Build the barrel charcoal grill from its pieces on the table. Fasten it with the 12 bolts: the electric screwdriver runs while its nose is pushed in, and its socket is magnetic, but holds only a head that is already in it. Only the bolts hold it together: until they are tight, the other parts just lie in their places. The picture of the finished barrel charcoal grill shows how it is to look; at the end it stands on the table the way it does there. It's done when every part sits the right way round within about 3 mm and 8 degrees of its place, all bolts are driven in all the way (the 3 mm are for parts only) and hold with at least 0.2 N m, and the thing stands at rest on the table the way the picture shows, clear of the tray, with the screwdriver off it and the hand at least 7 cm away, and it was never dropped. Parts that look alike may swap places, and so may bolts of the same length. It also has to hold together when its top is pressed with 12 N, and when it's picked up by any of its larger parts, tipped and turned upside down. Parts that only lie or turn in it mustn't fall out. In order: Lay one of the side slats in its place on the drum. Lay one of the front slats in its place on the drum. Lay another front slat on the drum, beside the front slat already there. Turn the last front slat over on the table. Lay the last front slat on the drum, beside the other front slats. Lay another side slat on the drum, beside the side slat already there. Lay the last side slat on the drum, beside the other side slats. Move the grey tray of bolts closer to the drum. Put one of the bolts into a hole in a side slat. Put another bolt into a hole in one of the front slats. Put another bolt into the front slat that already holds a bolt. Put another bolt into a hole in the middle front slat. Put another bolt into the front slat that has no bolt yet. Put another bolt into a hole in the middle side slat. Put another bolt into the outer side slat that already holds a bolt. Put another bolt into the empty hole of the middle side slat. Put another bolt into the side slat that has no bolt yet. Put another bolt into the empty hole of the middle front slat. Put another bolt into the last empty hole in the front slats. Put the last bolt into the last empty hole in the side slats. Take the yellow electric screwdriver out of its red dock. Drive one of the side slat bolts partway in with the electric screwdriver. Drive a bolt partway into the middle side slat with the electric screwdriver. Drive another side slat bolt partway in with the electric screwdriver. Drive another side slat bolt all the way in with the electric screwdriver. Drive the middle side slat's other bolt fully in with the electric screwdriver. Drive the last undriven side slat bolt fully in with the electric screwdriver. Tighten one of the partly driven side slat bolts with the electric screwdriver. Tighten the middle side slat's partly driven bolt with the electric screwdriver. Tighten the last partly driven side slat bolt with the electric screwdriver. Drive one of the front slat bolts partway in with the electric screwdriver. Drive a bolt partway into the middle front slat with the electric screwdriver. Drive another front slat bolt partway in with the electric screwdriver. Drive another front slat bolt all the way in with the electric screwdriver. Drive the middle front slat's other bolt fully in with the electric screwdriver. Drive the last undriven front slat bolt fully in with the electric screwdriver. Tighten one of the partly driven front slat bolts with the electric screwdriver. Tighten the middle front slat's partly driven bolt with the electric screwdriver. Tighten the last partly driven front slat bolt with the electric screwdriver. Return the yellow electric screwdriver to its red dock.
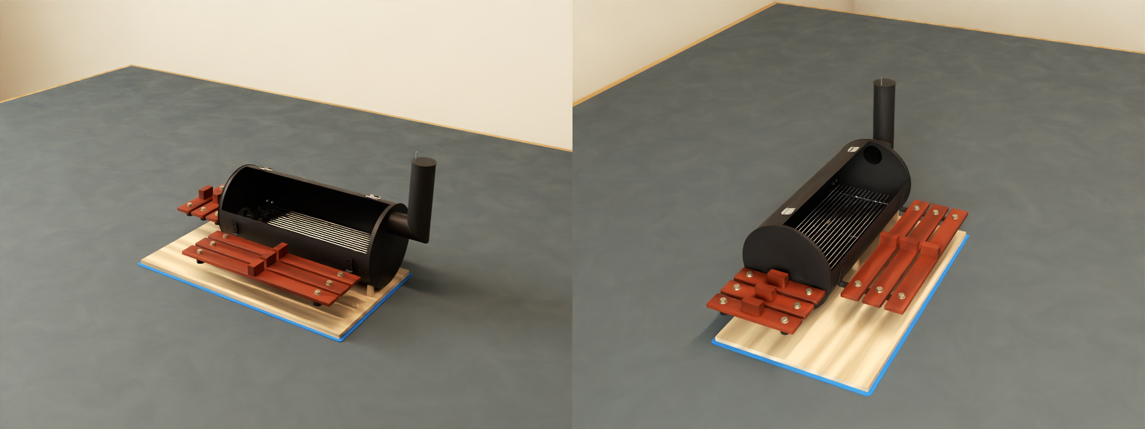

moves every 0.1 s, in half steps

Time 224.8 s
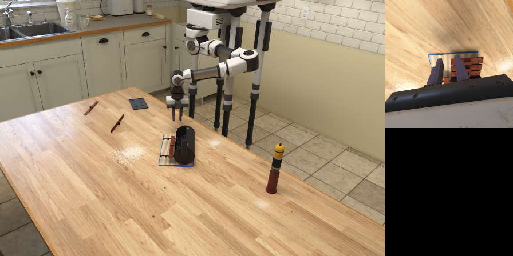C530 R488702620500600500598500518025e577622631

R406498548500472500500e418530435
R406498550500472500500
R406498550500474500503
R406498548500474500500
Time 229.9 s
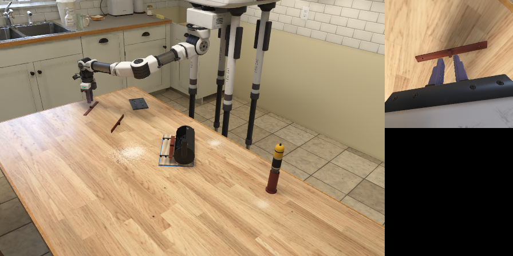C530 R358711685500600500513500599021e441643650

R500514502
R499532504498502500500
R497542505
R496538503
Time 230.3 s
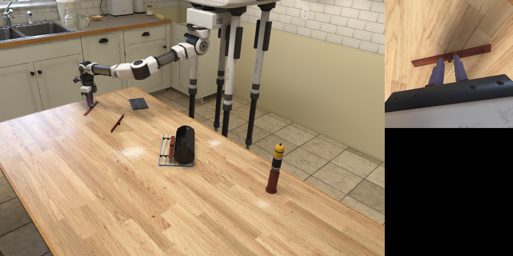C530 R358717686500600499514501599021e440646651

R500528502
R500518500
R500508500
hold
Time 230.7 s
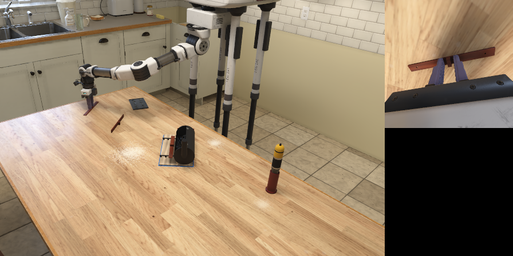C530 R358721686500600499514501599021e440648653

R500500500500500500492
hold
hold
hold
R500500500500500500495
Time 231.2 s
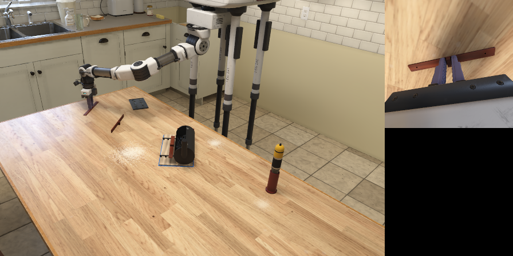C530 R358721686500600499514501599013e440648653

hold
R500500500500500500497
hold
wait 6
R500498500
